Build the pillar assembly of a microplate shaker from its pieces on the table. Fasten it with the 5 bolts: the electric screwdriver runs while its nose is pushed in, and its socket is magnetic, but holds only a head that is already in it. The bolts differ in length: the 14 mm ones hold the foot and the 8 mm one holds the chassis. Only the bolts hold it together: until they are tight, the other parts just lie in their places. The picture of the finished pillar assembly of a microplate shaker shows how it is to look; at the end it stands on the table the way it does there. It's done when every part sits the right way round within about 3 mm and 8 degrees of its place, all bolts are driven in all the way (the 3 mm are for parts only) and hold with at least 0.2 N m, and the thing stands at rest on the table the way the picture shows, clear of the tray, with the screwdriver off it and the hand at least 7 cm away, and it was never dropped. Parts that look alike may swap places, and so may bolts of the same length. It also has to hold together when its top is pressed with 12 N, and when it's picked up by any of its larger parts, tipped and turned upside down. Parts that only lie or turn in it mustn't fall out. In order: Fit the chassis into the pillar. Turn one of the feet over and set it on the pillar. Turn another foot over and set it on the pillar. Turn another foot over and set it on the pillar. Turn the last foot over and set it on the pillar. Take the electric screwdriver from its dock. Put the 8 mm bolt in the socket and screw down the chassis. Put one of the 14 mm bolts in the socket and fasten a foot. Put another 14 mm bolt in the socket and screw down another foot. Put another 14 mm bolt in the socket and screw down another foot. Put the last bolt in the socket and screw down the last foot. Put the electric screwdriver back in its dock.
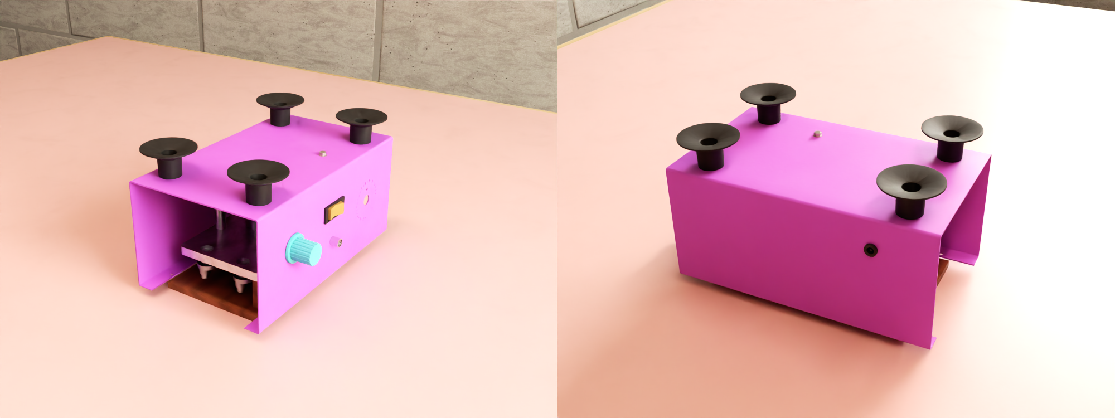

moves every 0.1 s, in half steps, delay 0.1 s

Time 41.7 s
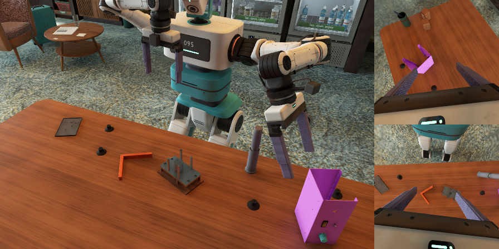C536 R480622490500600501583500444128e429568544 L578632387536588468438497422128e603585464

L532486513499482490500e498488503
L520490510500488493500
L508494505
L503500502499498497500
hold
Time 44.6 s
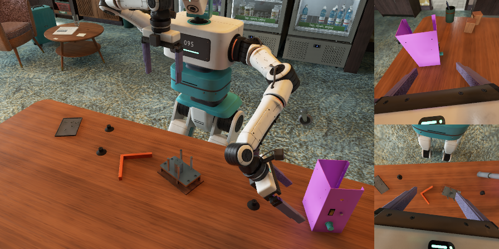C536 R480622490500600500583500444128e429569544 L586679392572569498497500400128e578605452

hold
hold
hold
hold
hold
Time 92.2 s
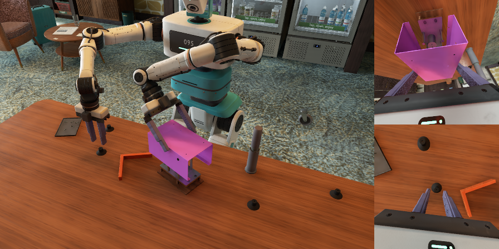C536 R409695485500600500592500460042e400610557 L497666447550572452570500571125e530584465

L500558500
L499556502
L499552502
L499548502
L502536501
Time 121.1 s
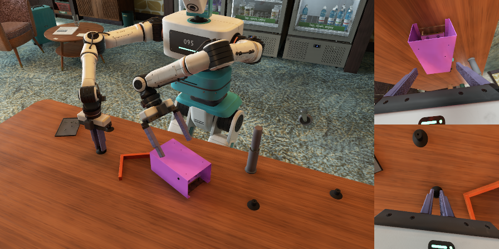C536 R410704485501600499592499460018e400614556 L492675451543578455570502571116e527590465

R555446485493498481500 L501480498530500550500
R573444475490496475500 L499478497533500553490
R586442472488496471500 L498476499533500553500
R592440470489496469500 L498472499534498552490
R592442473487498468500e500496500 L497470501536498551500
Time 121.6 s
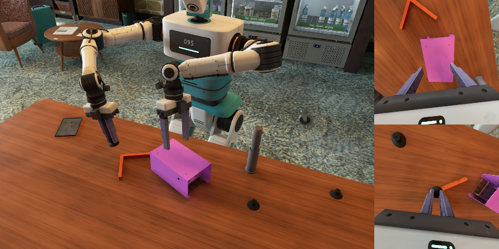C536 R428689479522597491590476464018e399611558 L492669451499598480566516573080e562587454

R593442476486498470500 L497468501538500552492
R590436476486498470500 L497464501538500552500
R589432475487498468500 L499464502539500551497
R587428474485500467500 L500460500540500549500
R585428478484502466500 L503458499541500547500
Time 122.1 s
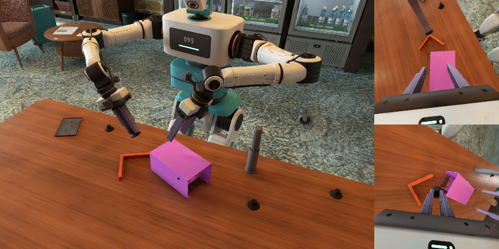C536 R453671472548585480580448470018e399611558 L492659451453587514557518580068e595598456

R583422477481502462500 L502454501541502547500
R581420476481502459500e497520505 L501454503541502547500
R578420473480504457500 L502454501541504547500e526542514
R574420473478508453500 L502452501544506546500
R560426472476510447500 L498448503544506546500
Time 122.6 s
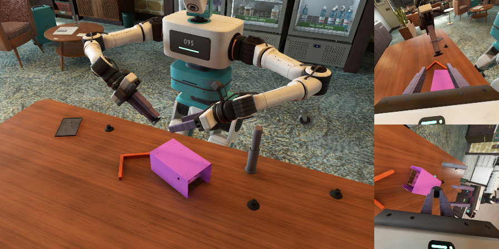C536 R475650466574558465554418480018e399616559 L493646451423548542552510585068e609611462

R543442473474512444500 L494452506543508544500
R522454476475514446500 L486458510537508539500
R505464484477516450500 L480468516530506531500
R495478492482514461500 L480480516519502519500
R492490495488510474500e524574522 L484490514509502508500
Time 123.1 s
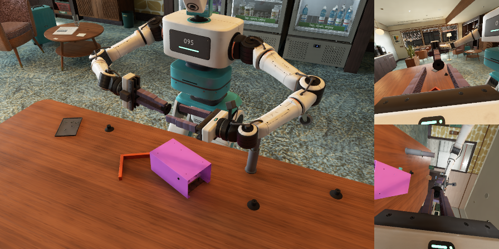C536 R483636460585509448508400496018e401637565 L490636453417503555555500583068e606619461

R497496498494506487500 L490498508e493500496
hold
R500500500
hold
hold
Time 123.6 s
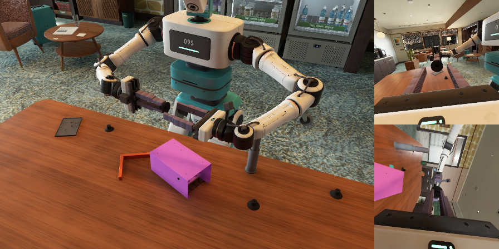C536 R482635460583500444500400500018e404647568 L488635454417500556556500583068e604620460

hold
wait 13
L495500504
L489500507
L482502510
L478502512
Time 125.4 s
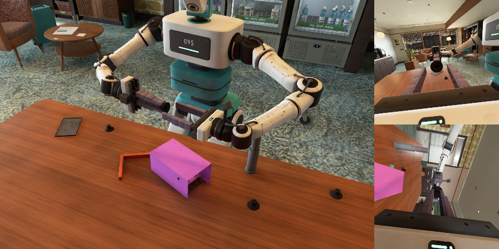C536 R482635460583500444500400500018e404647568 L487635456417500556556500583068e604621460

L479500515
L480500513
L486500510
L491500506
hold
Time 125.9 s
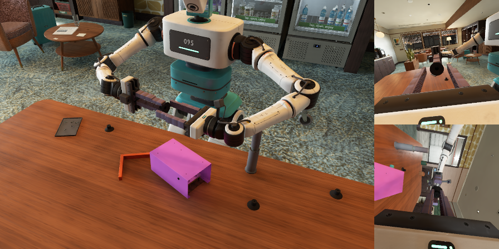C536 R482635460583500444500400500018e404647568 L482635459417500556556500583068e601622459

L499500502
L500500500500500500471
hold
hold
hold
hold
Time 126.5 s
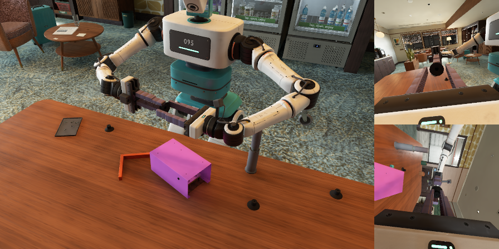C536 R482635460583500444500400500018e404647568 L481635459417500556556500583048e601622459

hold
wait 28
R500500500500498500518
hold
R502500501500500500500
hold
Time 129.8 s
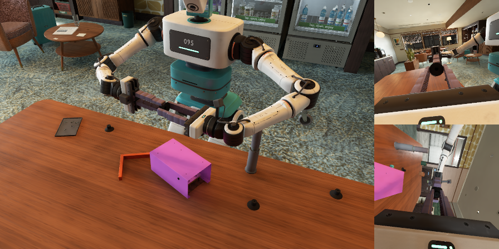C536 R482635459583500445500400500018e404647568 L481635459417500555555500583044e601622459

hold
R498500499
R493500503
R487498509e501510510 L502502501499500497500
R477500518 L507506500497500489500
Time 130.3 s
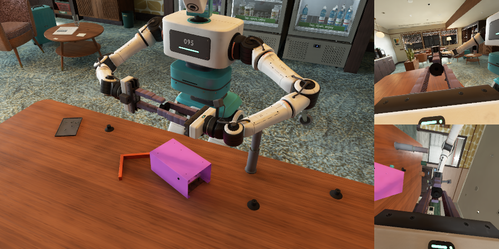C536 R482635460583500445500400500036e404647568 L481635459417500556556500583044e601622459

R464502527e494510532 L515514495496498476500
R451510537505500508504 L527520491493496462500
R444524548510500518500 L539526487490496451500
R439538556514498527500 L546530484488494443500
R436552561518498535500 L548534480487492442500
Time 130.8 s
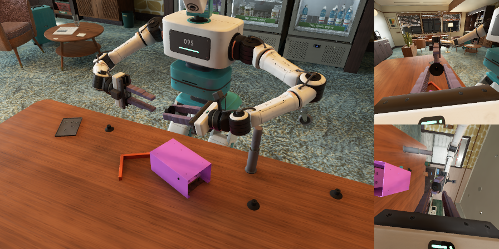C536 R471638468583507444506400496041e400646578 L487639457419525553552489585044e606614460

R432558566521498542500 L548534480487490442500e507454504
R433560569523498543500 L548536480487486442500
R433560569523496543500 L546536479486484444500
R432560571525496544500 L548534476483482444500
R430556567525496544505 L549530474482482446500
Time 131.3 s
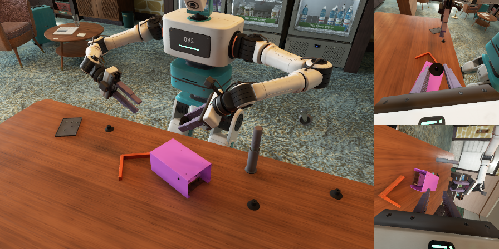C536 R453653486573547451542412479040e393630593 L500649452439569539532477592044e607604461

R429558564524496541500 L550530477480480445500e477460495
R428560561524496541500 L549534479479478447500
R431558561526494542500 L547532478477476450500
R431556561526494542497 L542532482477478455500
R430560562526494542500 L538534484477480457500
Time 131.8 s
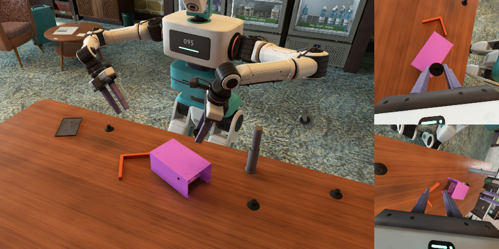C536 R433669504549581467573441464045e391623600 L513657446476596514503486599044e601595460

R428562561526494542500 L529528488482484468500
R431564561526496542500e498490499 L515520491488490481500e476484497
R438564558525496539500 L508512495494496491500
R444564555523494535500
R457556542518496528500
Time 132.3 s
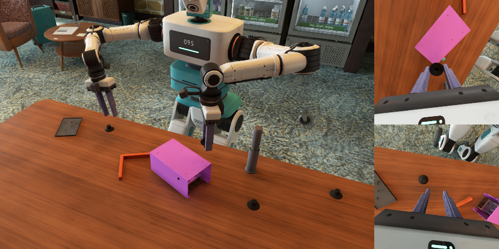C536 R415686520515598490589482459042e390621601 L520664443500600499489501599044e593590458

R475540525513498517500
R488522511506498509500
hold
R499502502
hold
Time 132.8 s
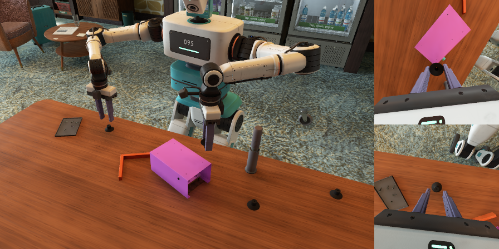C536 R408695527500600500592500460042e391623600 L520664443500600499489501599044e593590458

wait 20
L498508499
L496518500
L494534499
L492550497
L489554498
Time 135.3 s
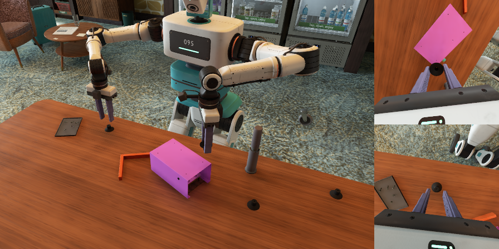C536 R408695527501600500592499460042e391623600 L519668443500600499489501599044e592591457

L489548498
L493538500
L497530501
L500520500
L500512500500500500516
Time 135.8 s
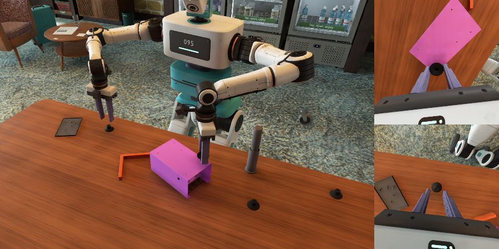C536 R408695527501600500592499460042e391623600 L517680442500600499489501599044e589595455

hold
hold
hold
hold
hold
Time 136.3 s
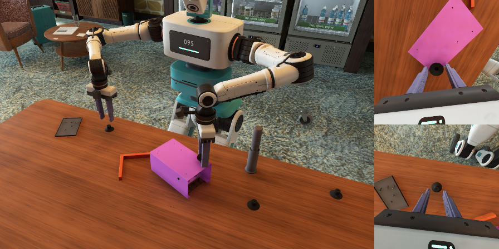C536 R408695527501600500592499460042e391623600 L517682442500600499489501599060e589596455

hold
L497494501
L497486501
L501472498
L504460498e508480505
L506458499
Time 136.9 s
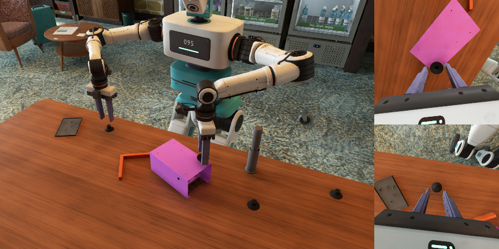C536 R408695527501600500592499460042e391623600 L517677442500600499489501599060e589595455

L502468501
L500484500
hold
hold
L500500500
hold
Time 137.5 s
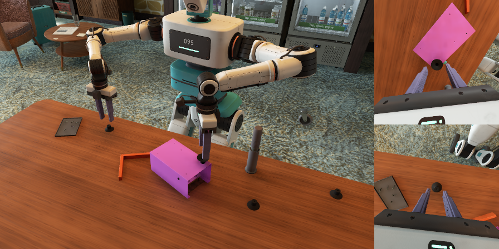C536 R408695527501600500592499460042e391622600 L517671442500600499489501599060e590592456

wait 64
R500504500
R500518500
R501534498
R501544498
R503546499
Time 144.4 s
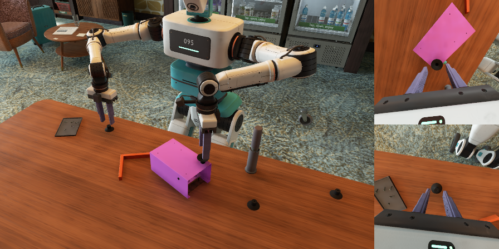C536 R408700527501600500592499460042e391623599 L517671442500600499489501599060e590592456

R504536500
R502522501
R500510500
hold
hold
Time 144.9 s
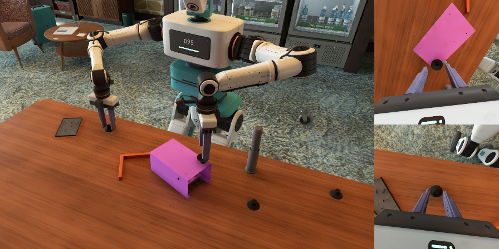C536 R409707527501600500592499460042e391626599 L517671442500600499489501599060e590592456

R500500500500500500471
hold
hold
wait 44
L500500500500500500504
R500494500 L497494501503502502500
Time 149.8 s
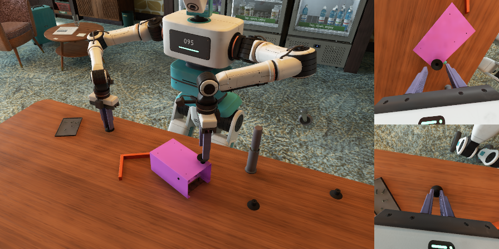C536 R409707527501600500592499460019e391626599 L517671442500600499489501599060e590592456

R500484500 L492486502510508506503
R503468495495504497500 L484474507518516513500
R512452484486506491500 L475462513525522520500
R527440472477510483500 L465456518532528525500
R541432457468516475500 L453458522534532528503
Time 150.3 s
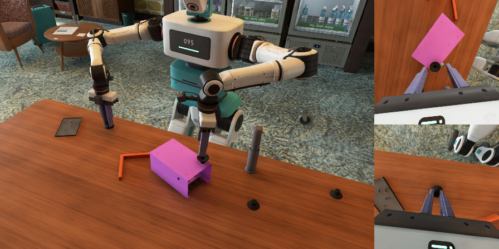C536 R410701525503600495591495458019e391624601 L514666444491599512500488599063e592593456

R551432445460520470500 L441464522535532534500
R557436439457520466500 L438468520533532537504
R559438436457518463500 L438472520532530539500
R562442435456518461500 L437474522531528541500
R562444435457518459500 L435478525529526544500
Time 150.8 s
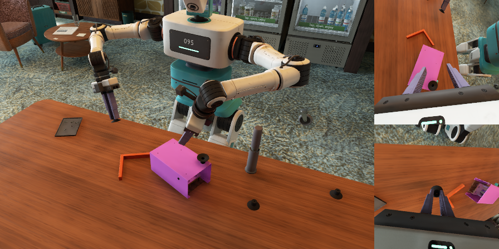C536 R424683511526588459576456453019e392621612 L499656449471583547537464586067e585600453

R563442438458516457500 L435484525528524546500e459540491
R561438437461514457500 L435488525527520548500
R562438435461512457500 L434488527526518549500
R565440434460510454500 L435490528525516551500
R561438437460510454500 L437488529524514553500
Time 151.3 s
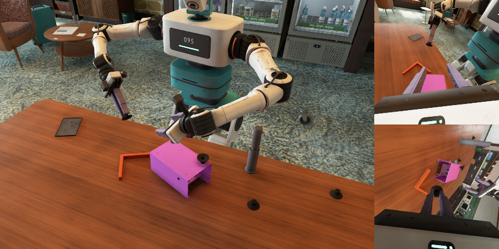C536 R441667494546552428544416468019e394624615 L481651456455550574569468565067e572612451

R557442439464508456500 L441494529522510552500
R554444444467504458500 L447500533522508552500
R542456456472504466500e540614473 L454502532521504546500
R530472471482504477500e541596483 L461502532515502536500e468548513
R516486486490502486500 L471500527510502522500
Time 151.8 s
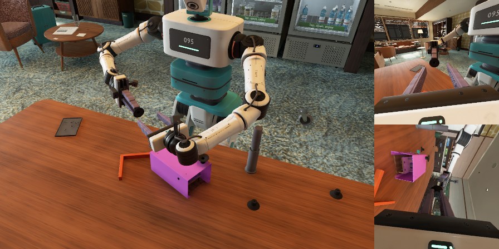C536 R455652478553507415506400496019e400646608 L466650464448510585585493553067e559631454

R505494496 L482498522505500510500
L493502512502500504500
R503500499 L500500504
hold
hold
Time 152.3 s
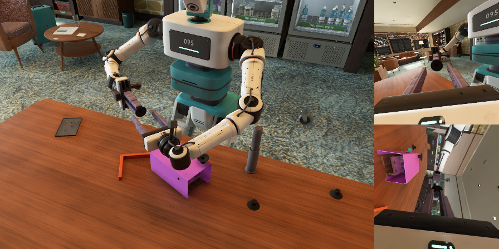C536 R457650476552500414500400500019e404654607 L461650469448500586586500552067e555635455

hold
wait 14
L497500505
L494500510
L489500517
L487500520
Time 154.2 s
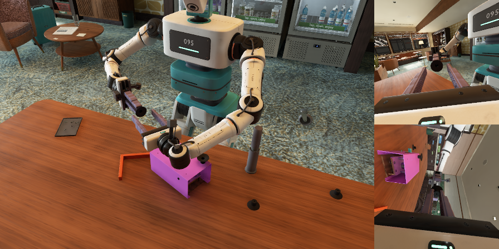C536 R457650476552500415500400500019e404654607 L461650470448500586586500552067e556635455

L488500523
L490500520
L492500516
L494500510
L497502505
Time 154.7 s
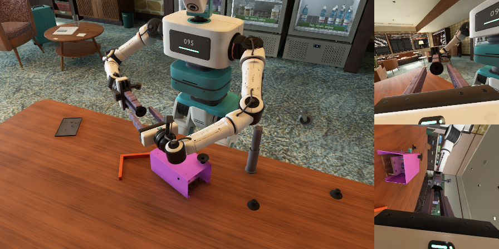C536 R457650476552500415500400500019e404654607 L458650476448500586586500552067e556636455

hold
L499500502
L500500500500500500472
L500500500
hold
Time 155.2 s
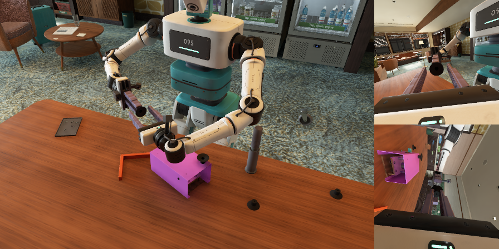C536 R457650476552500415500400500019e404654607 L457650476448500586586500552066e556636456

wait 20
R500500500500500500518
hold
hold
hold
hold
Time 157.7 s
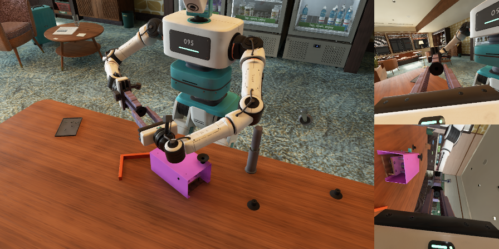C536 R457650476552500414500400500031e404654607 L457650476448500586586500552044e556636456

hold
R499500502 L501500498498500499500
R495500511 L502500497497500498500
R488500523 L508500491492500497500
R480502535e518512542 L519502477478500493500
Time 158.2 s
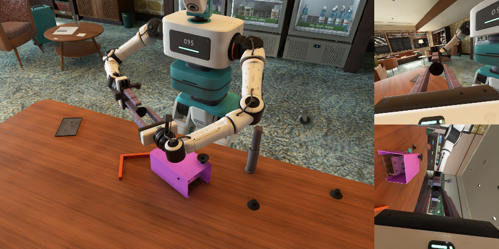C536 R457650478552500414500400500037e404654608 L458650476448502586586500552044e557635455

R477502540 L534506460461502490500
R480500535e521512539 L548508445449504487500
R488500523 L556510434442506483500
R496500510 L558512430439506481500e526418488
L561512430439508481500
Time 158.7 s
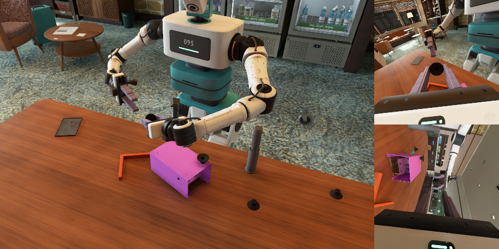C536 R452650486552500414500400500037e409656618 L469652462453542577588511547044e563622451

R500500500 L562512428440510479500
L563512426441512477500
L567514424441514477500
L568516422442514476500
L567518424443516474500e512452507
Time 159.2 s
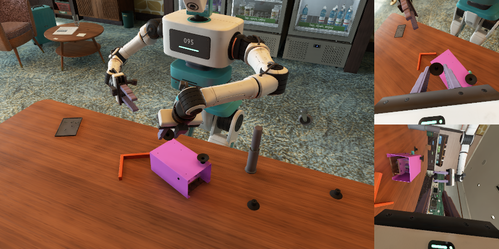C536 R452650486552500415500400500037e409656618 L487656442473585544594515529044e569604451

L559520428446516473500
L548524435450514474500
L538528446459512479500
L526526467472510485500
L513518482485504490500
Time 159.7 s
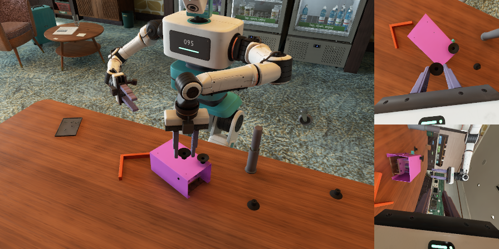C536 R452650486552500414500400500037e409656618 L500662425497600504599502512044e571595452

L504508493495502497500
hold
hold
hold
hold
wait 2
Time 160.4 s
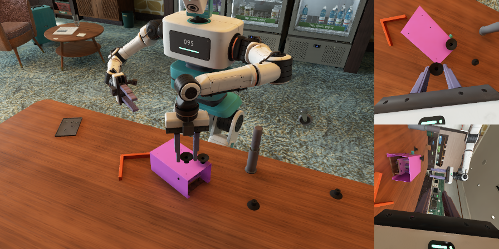C536 R452650486552500414500400500037e409656618 L502664424500600500599500511044e571595452

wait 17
L500506500
L501516503
L501530506
L499544509
L496552510
L498550511
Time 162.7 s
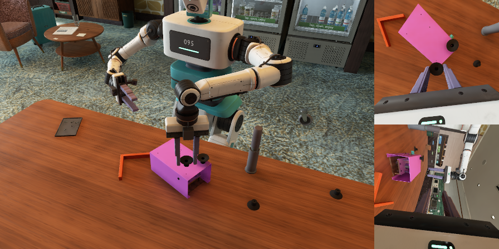C536 R452650486552500414500400500037e409656618 L502670425500600500599500511044e572598452

L499544509
L500534504
L502522501e500502500
L502512501
L500506500500500500516
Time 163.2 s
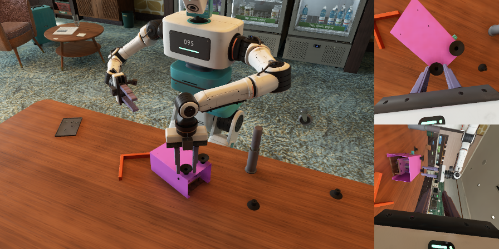C536 R452650486552500414500400500037e409656618 L501681427500600500599500511044e572602451

L500502500
hold
hold
hold
hold
